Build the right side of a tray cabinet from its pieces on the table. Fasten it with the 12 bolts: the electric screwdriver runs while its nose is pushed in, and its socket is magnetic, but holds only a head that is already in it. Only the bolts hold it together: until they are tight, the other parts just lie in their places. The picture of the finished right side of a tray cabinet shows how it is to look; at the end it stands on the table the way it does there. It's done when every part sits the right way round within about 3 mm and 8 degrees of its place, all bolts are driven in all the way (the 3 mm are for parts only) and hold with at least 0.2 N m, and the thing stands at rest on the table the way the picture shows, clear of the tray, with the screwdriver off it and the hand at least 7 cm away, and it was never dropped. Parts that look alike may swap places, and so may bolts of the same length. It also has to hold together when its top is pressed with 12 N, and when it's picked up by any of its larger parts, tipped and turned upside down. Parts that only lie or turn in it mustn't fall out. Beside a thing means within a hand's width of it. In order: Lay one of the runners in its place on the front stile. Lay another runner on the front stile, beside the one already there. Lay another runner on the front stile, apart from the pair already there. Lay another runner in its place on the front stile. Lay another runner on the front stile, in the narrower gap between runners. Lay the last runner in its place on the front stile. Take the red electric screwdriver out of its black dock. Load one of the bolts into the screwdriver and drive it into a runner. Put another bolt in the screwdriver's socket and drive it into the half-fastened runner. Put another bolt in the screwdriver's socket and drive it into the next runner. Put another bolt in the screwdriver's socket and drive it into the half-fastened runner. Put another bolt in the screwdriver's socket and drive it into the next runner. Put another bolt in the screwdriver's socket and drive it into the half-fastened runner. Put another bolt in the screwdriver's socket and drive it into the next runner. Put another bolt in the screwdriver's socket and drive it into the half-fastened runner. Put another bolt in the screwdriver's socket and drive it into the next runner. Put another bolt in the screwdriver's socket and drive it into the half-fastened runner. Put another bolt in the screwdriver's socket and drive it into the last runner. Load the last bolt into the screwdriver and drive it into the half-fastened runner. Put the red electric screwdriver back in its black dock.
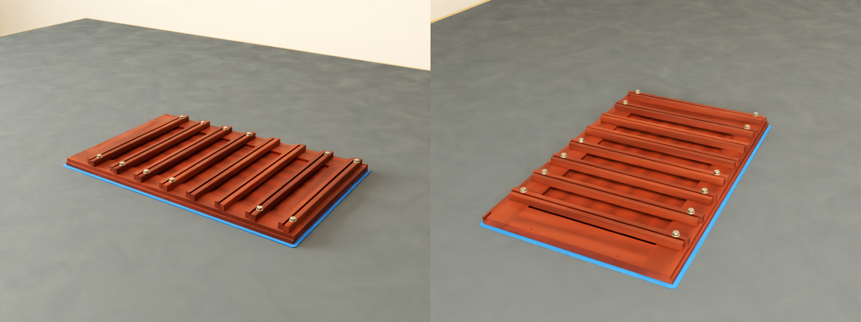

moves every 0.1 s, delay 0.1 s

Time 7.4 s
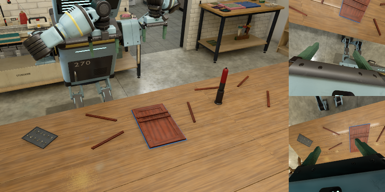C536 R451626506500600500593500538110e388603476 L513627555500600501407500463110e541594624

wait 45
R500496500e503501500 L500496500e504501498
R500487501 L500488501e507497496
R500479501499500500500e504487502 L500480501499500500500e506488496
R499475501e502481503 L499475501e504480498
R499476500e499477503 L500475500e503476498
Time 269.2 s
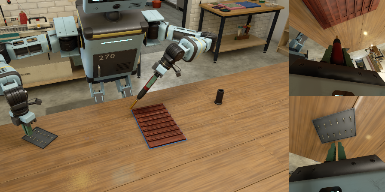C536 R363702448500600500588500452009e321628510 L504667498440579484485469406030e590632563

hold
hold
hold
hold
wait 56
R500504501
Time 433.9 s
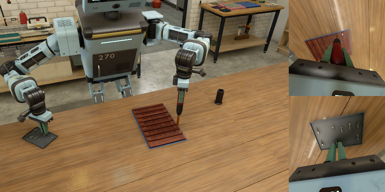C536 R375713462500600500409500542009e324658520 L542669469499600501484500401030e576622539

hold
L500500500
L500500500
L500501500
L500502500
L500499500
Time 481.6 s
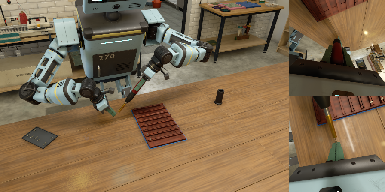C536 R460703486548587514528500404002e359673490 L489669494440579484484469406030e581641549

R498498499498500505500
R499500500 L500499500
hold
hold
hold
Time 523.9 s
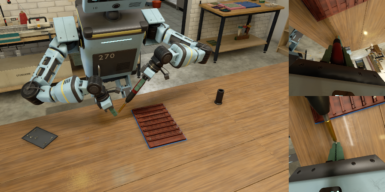C536 R462704486538592512528500404002e365668484 L489669494440579484485469406030e581644549

R503496501
R501496500
R500496500501500497500
R499496500503500491500
R500498500504500485500
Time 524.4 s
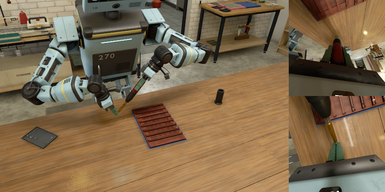C536 R463702486541590513528501404002e365668484 L489668494440578484485469406030e581644549

R502499501505500483500
R503499501505500483500
R504500501505500483500
R504501501504500486500 L499502500497505498500
R503500501502500492500 L499502500488517496500
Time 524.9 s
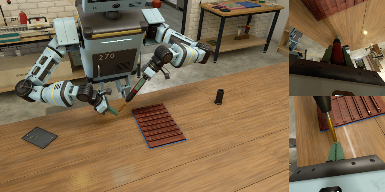C536 R463703487565573520528500404002e353670492 L489668494440578484484469406030e581644550

L499502500480527494500
L499502501477530493500
L499502501485519495500
L498501500506493502500
L498501499523470507500e500497498
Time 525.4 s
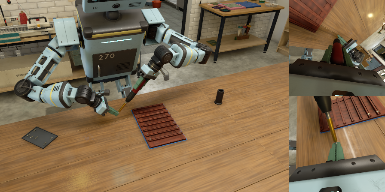C536 R464703487568570520528500404002e352671494 L489668494440579483451448430030e581645550

L499501500530461509500
L499501500531459510500
L499501500531458510500
L499501500523470507500
L499501500502498501500
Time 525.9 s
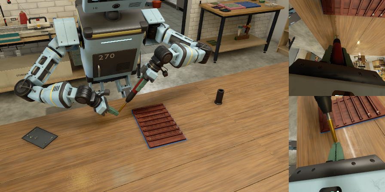C536 R464703487568570520528500404001e352671494 L489668494440578483521495402030e581644549

L499501501484521495500
L499501501478529493500
L499501500481526494500e500498499
L499501500490515497500
hold
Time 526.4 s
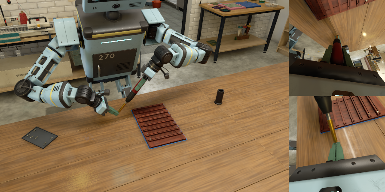C536 R464703487568570520528500404001e352671494 L489668494440579484487470405030e581644549

hold
hold
hold
hold
hold
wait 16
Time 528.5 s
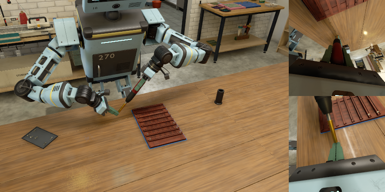C536 R464703487568570520528500404001e352671494 L489669494440579484485469406030e581644549

hold
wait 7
R500501500500500500514
hold
hold
R500500500
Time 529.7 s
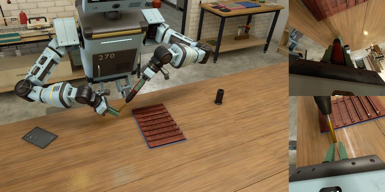C536 R464703487568570520528500404015e352671494 L489669494440579484485470406030e581644549

R499499500 L501498500
R498498499 L503498500
R496496498 L505498501
R492494498501501500500 L508498501
R487493496502503502495 L509498500500500499500
R480494494505506505500 L509498496501499496500
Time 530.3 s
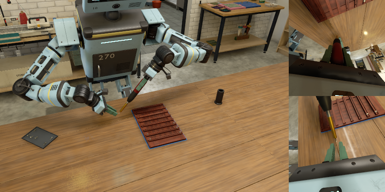C536 R461701486568570520527501404015e350669494 L492668494441579484485470406030e582643551

R472497492508511508500 L509496491503499493500
R464500489511517511500 L508495485504499491500
R458503487514521513500 L507495480504498488500
R454505487515524515500 L506495477505498486500
R452505487515525516500 L506494476505498485500
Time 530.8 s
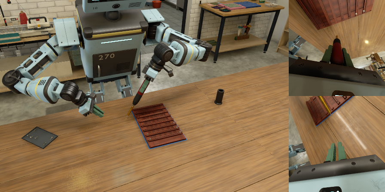C536 R443701480559579516496523403009e339660498 L496667486456589488482479404030e578638543

R452504486514526515500 L506494475505498485500
R452503486513528515500 L505494475505497485500
R453503486512528515500 L505493476505497485500
R454503485510528515500 L505494477504498486500
R453504486509529514500 L504498480503498488500
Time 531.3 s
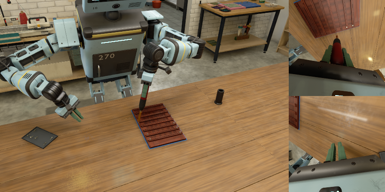C536 R416703473542590511441537428009e327645504 L499664473485599497483494402030e564626527

R453504486508530513500 L504502485503498491500
R453504486507530513500 L503505489502499494500
R453504486506530513500 L502507493501500496500
R452503486505531513500 L500507497500500498500
R452503487503531513500 L500505500
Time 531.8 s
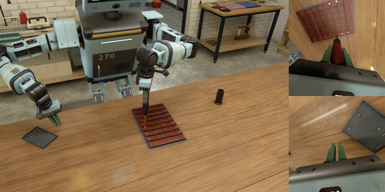C536 R389705466524597506405524480009e320632510 L501666466499600501484501401030e555622521

R452503487502531512500
R455504487501530511500
R460507488500527510500
R468510491499521508500
R477511494499515506500
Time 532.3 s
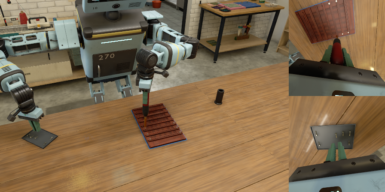C536 R365708459505600501406504535009e318623514 L501667466499600501484500401030e555623521

R487510497500509503500
R495509499500504501500
R499506500
R500503500
hold
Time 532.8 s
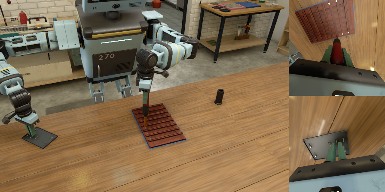C536 R360712458501600500411501546009e318624514 L501667466499600501484500401030e555623521

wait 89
L500500500
L500501500
L500502500
L500502500
hold
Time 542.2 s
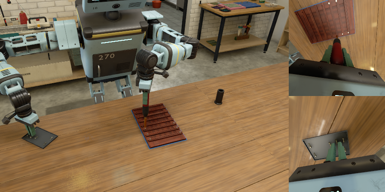C536 R360713458501600500411501545009e318624514 L501668466499600501484500401030e555624521

L500500500
L500500500
hold
L500500500
L500501500
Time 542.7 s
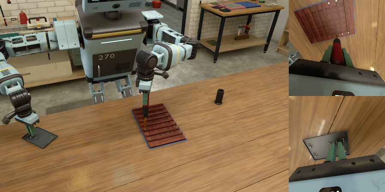C536 R360713458501600500411501545009e318624514 L501669466499600500484500401030e555624521

hold
L500501501
L500502501
L500503500
L500502500
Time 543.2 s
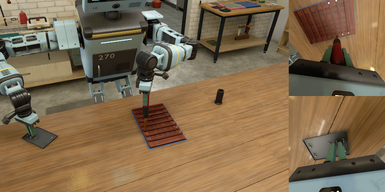C536 R360713458501600500411501545009e318624514 L501670466499600500484500401030e555625521

L500502500
L500502500
L500499500
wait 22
L500501500
L500504500
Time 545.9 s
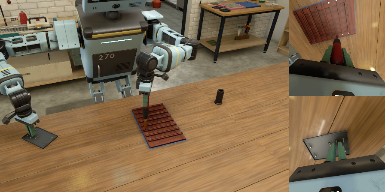C536 R360713458501600500411501545009e318624514 L501671466499600501484500401030e555625521

L500506500
hold
hold
hold
hold
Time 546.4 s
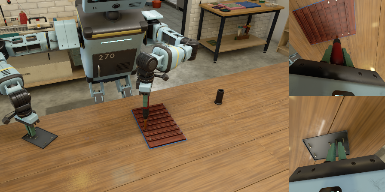C536 R360713458501600500411501545009e318624514 L501672466499600501484500401030e555626521

hold
hold
L500504500
L500505500
hold
